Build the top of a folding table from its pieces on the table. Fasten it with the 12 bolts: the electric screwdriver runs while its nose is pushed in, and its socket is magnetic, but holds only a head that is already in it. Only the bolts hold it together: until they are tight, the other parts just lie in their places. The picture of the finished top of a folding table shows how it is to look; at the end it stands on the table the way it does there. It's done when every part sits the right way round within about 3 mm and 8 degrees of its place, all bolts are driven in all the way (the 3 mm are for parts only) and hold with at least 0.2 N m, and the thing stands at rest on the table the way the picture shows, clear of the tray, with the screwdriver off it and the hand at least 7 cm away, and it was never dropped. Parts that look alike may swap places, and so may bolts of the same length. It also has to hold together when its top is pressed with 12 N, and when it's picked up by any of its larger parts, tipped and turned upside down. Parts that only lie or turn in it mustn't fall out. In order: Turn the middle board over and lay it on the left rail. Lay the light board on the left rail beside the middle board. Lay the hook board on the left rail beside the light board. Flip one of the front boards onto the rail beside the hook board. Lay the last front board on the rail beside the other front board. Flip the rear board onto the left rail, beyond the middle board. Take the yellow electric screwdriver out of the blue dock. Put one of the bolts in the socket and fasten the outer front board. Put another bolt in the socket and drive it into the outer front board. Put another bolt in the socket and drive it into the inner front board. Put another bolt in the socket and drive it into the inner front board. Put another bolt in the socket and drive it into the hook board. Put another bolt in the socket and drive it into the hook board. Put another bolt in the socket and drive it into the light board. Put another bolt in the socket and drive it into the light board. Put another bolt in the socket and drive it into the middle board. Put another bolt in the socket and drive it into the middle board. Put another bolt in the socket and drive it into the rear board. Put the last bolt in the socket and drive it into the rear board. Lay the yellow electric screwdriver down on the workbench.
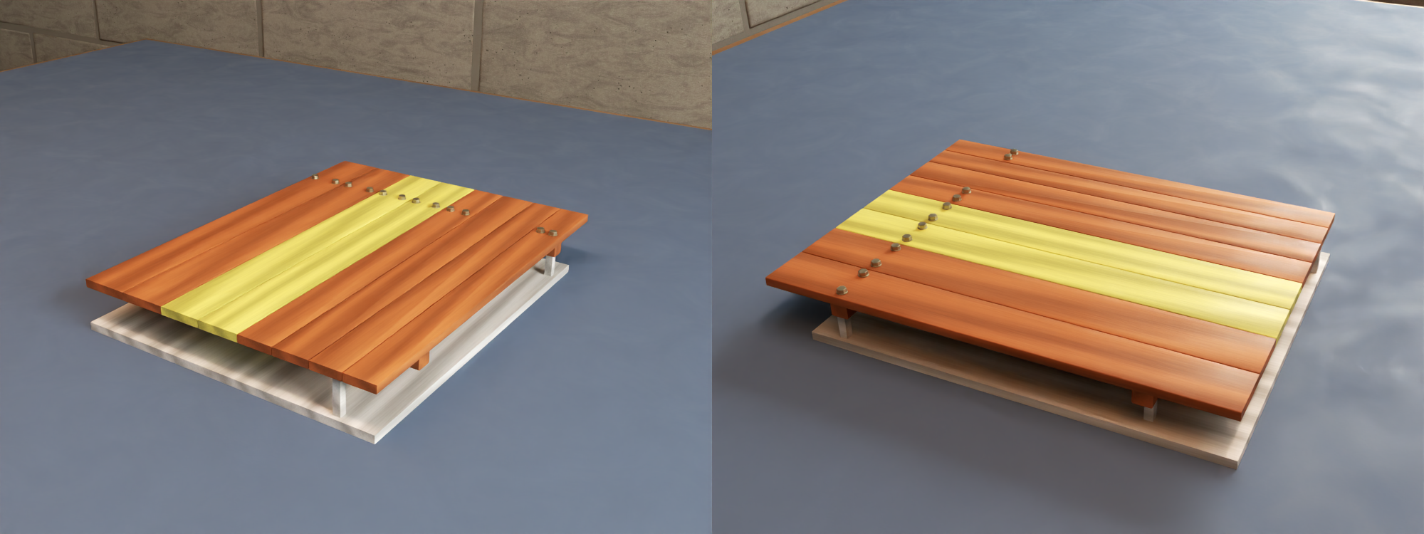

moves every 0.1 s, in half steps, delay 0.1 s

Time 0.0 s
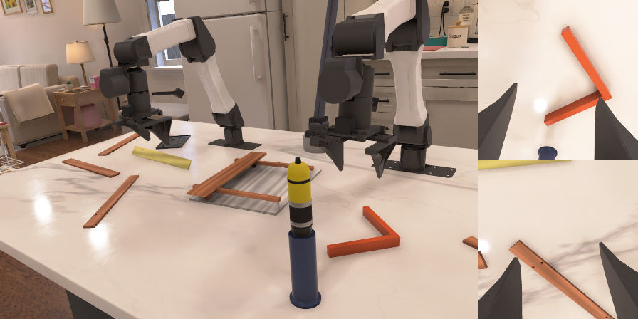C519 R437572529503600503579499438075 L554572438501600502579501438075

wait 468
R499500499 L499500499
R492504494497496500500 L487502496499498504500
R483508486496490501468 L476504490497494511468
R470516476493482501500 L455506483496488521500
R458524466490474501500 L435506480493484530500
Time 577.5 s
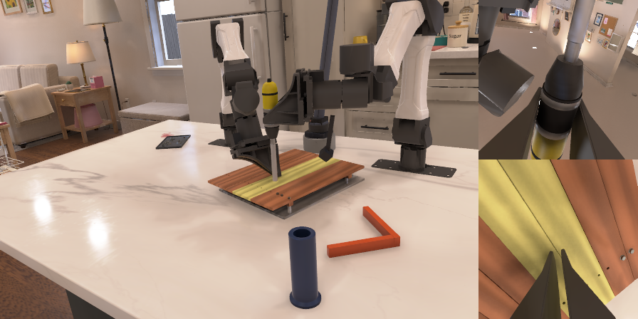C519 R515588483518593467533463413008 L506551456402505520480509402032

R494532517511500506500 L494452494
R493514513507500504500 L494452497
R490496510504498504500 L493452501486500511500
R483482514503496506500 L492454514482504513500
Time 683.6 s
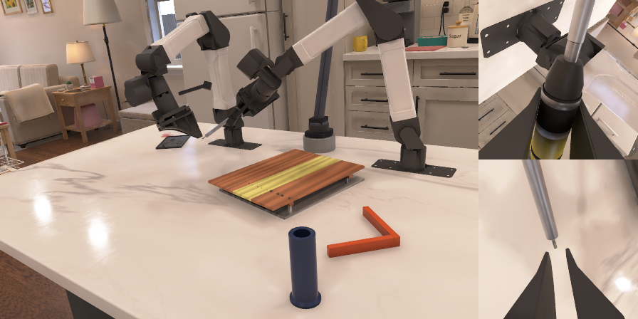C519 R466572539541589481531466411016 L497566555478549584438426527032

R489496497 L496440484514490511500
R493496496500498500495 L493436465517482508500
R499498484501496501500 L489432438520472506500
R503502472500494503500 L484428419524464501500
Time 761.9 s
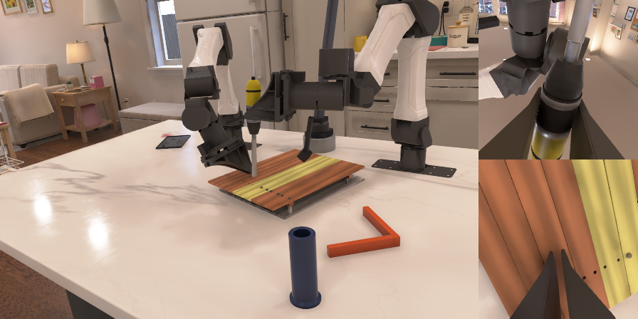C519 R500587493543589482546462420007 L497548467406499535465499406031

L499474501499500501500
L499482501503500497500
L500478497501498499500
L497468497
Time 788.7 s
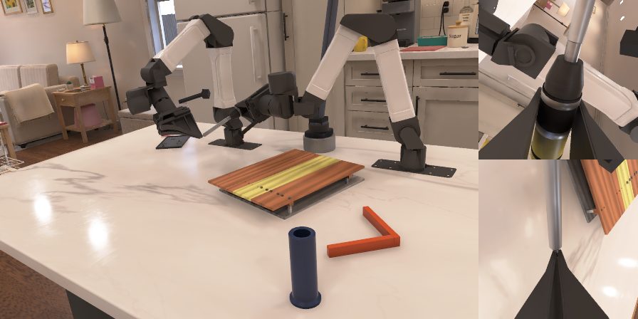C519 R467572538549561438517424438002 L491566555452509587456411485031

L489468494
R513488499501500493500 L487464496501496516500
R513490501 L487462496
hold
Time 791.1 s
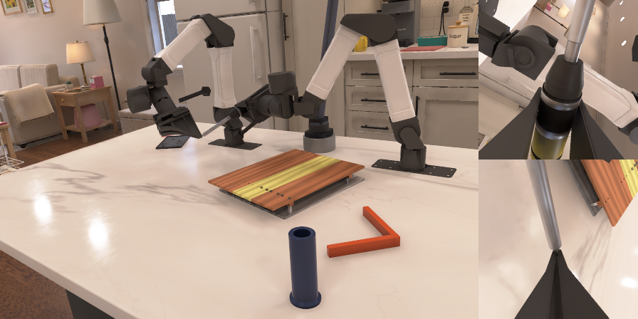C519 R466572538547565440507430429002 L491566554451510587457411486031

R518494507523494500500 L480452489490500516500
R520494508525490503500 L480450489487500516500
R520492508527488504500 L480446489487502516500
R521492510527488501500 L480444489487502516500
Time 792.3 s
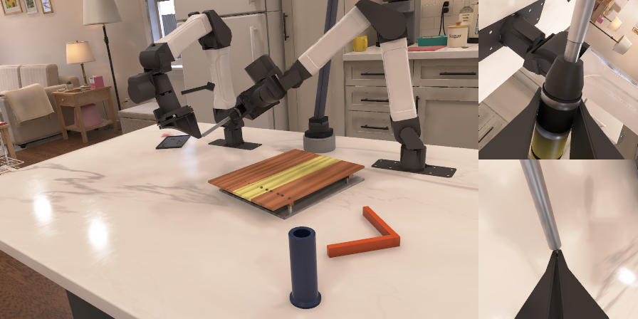C519 R467573539535593487535474410002 L493567554468539586444419517031

R520492514521494499500 L469442494494502523500
R520494514514498494500 L465444496497500525500
R521492516507500490500 L460446494501496530500
R523492517503502486500 L460446492503494534500
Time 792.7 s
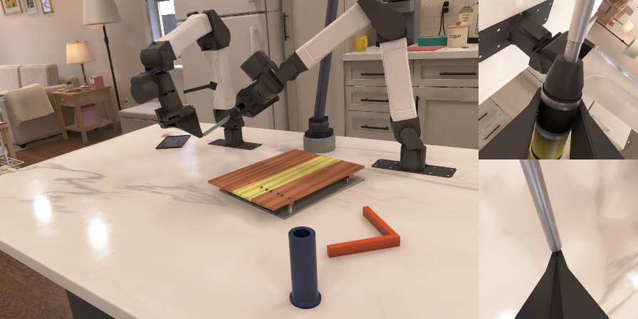C519 R468573539532594495539482410002 L494566554472544585442421521031

R523492517501504484500 L460448492503494534500
R524490516499504484500 L463448494504496533500
R517490511499504487500 L469446497506498528500
R510494504499502493500 L475446503506500525500
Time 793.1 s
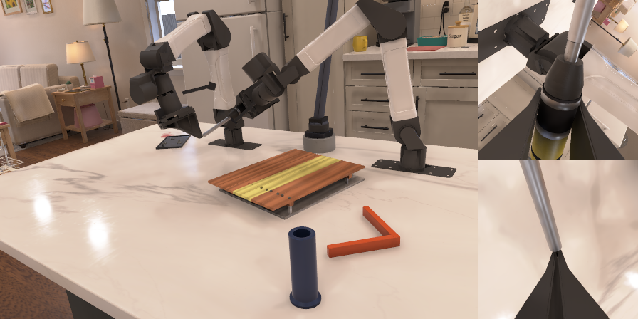C519 R467573539534594491537478410002 L494567554470541586443420518031

R503498497499502499500 L483448509506504523500
R496500493496502501500 L490450513507506521500
R492502492494502503500 L493450513509506517500
R489504489493502504500 L496450516509508517500
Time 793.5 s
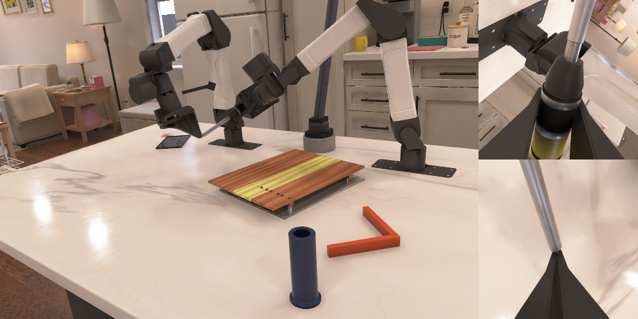C519 R467573539534594490536477410002 L494566555470540586443420518031

L496450516
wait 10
L494450514
R492502492 L493450513509506517500
R494502492494500503515 L492450514
R494502492494500503514
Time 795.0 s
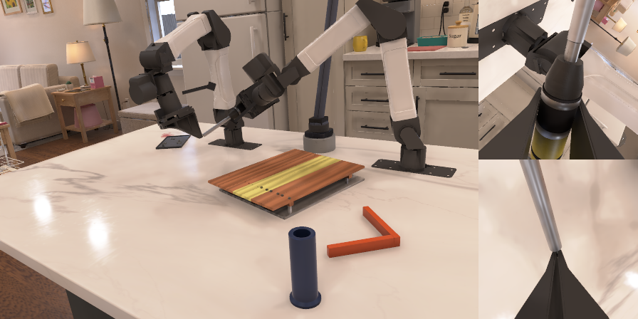C519 R467573539534593490536477410002 L494567554470540586443420518031

R492502492
hold
hold
hold
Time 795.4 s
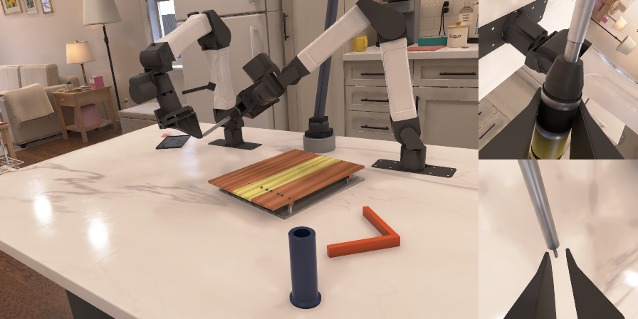C519 R467573539534594489536476410016 L494566555471540587443420518031

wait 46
R493498493 L492452511
R490498493 L494450511
R487496490499500501500 L497450511507504518500
R486496492 L497446508507502518500
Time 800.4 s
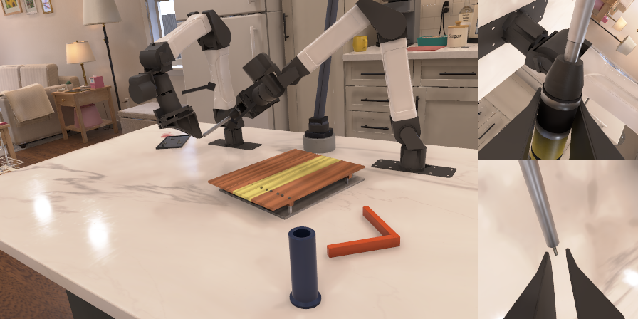C519 R466573539534594489536476410016 L495566555471540587443420518031

R484496493 L497442500509498517500
R487496496 L496436484510492513500
R490496496 L497432466514484508500
R494498492500498500495 L491428441520474503500
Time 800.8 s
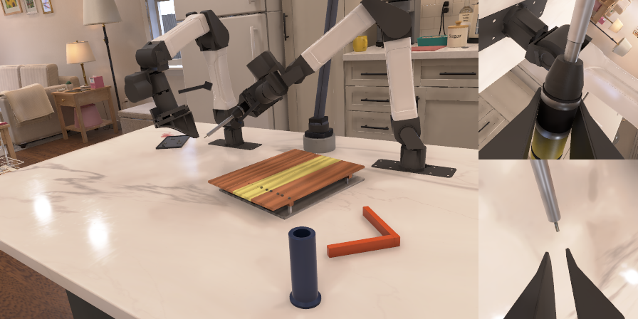C519 R464572537533594488536476410016 L497565553469539587440421513031

R497500477501494501500 L489424415524466499500
R499502459500490503500 L489422401527460496500
R504504439497484506500 L493422394531458494500
R510506422497480508500 L494426393534458494500
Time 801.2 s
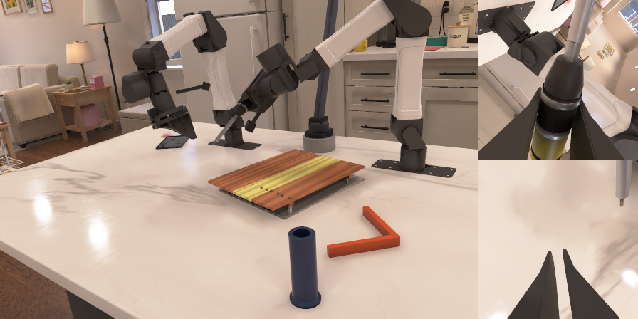C519 R463572533533594489540476411011 L497559537452532582429431487031

R514512407496478510500 L494430390534458494500
R523516398496476510503 L493434391535458496500
R532520397496476510500 L491434390537460497500
R542522398493476510496 L491434390538462499500
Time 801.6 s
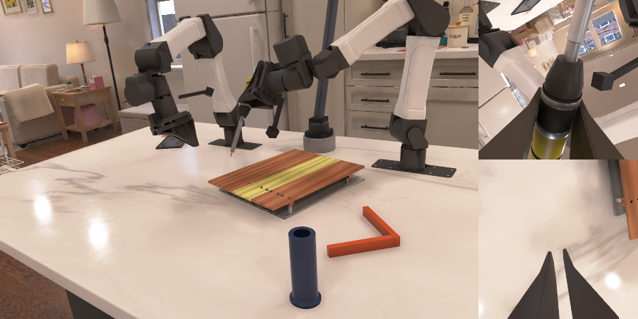C519 R466574516529595491554476419013 L497554515432524569430451448031

R554526401493476510500 L493436385538462501500
R559532409493478510500 L494440387535464504500
R558536422493480507500 L496442385535466507500
R551538441494484506500 L496454391533470507500
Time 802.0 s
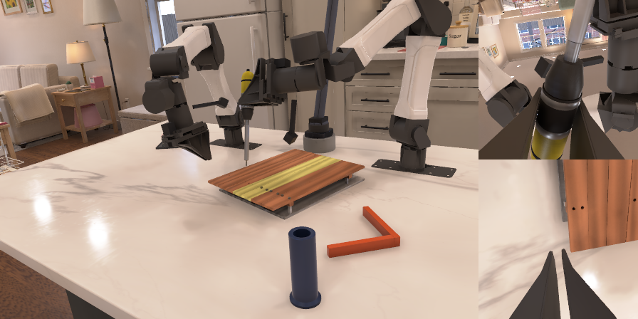C519 R476578496524597491568477430008 L496549493416514552446479419031

R541536453496488504500 L496470402527474507500
R528536466499492504500 L496482422521480507500
R517534480499494504500 L496486445513488510500
R506532492500498503500 L497488463506494511500
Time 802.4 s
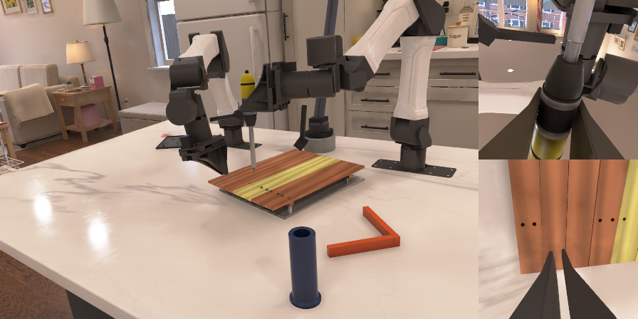C519 R484585487522597491575477437008 L496549474407508536464503407031

R497530497503500503500 L497486480
R497530500504498504500 L497482492
R496536501506500506500
R494542503508500506500
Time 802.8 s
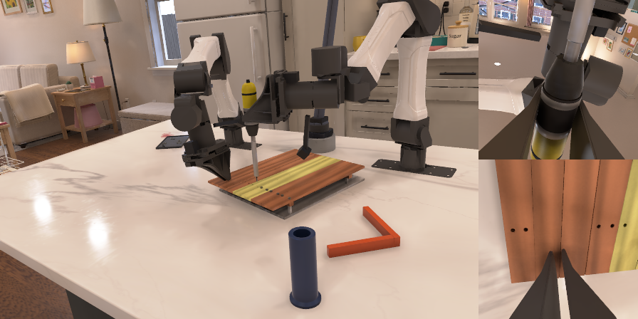C519 R485588486521597491576478439008 L496553469406506533467509406031

R493546504
R492548503
hold
hold
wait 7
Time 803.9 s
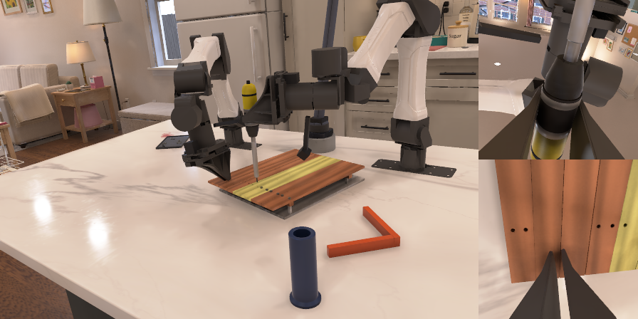C519 R485588486521597491576478438008 L496553469406506533467509406031

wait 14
L496468496
L494472497
L493478499
L494482497
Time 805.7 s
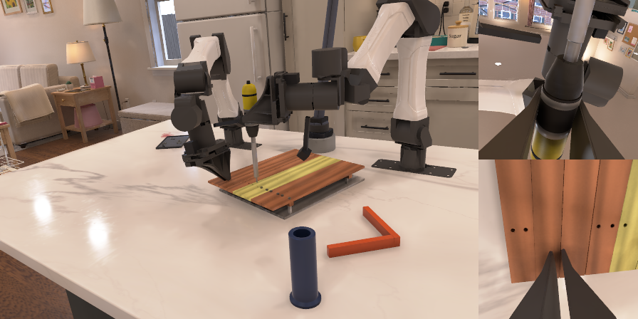C519 R485588486521597491576478438008 L496553470406506534467509406031

L496480499
hold
L494470497
L493468496
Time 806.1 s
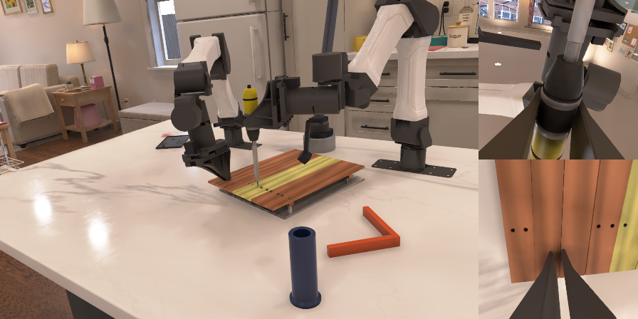C519 R485588486521597491576478438008 L496555470406506534467509406031

hold
hold
hold
hold
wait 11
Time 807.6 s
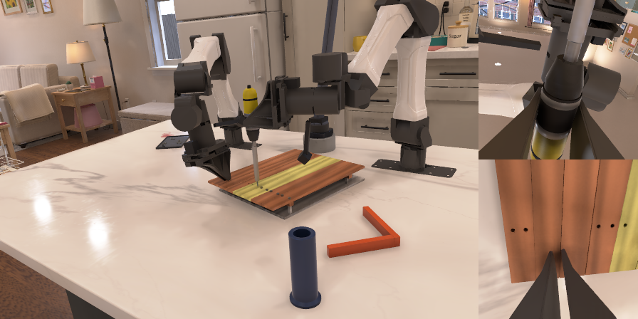C519 R485588486521597491576478438008 L496555470406506534467509406031

hold
hold
L493468496490500513500
L493470496
L493470499
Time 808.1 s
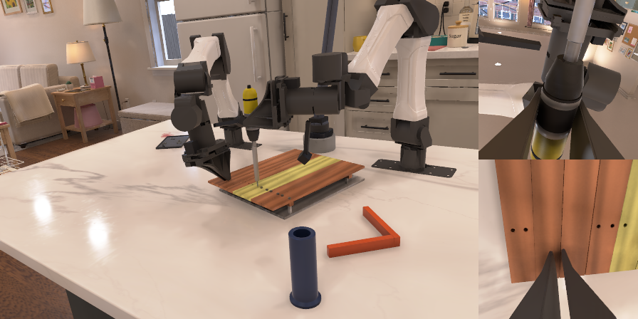C519 R485588486521597491576478438008 L496555470406506533467509406031

L493472499
L494476497492500511500
L494482497494500508500
L494492500496500504500
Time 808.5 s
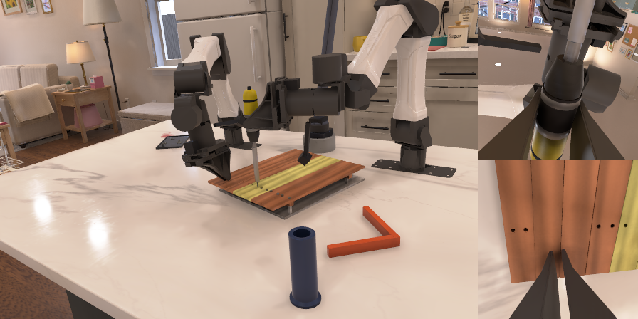C519 R485588486521597491576478438008 L496556470406506534467509406031

L496498499497498503500
L496496499
hold
L499488499
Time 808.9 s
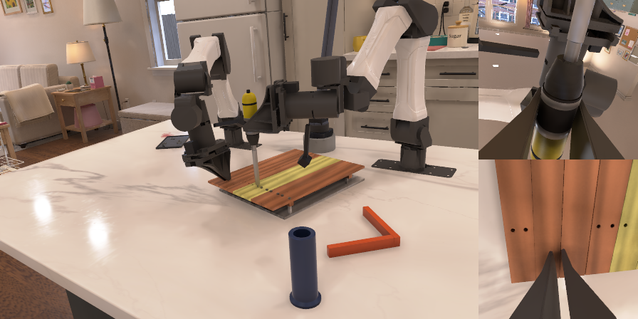C519 R485588486521597491576478438008 L496558470406507533468510406031

hold
hold
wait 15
L499492501500500503500
L501500501500500500500
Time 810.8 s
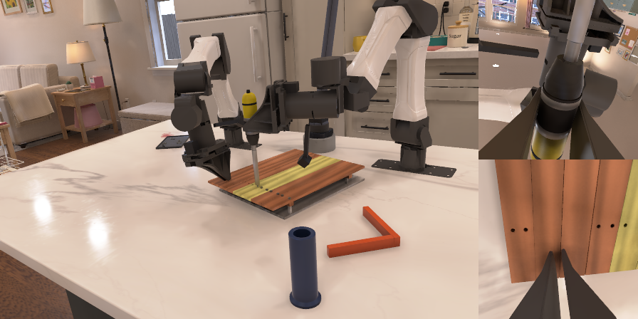C519 R485588486521597491576478438008 L496558470406507533468510406031

L503510500503500497500
L504520504504502493500
L506532506507500490500
L510544507511500486500
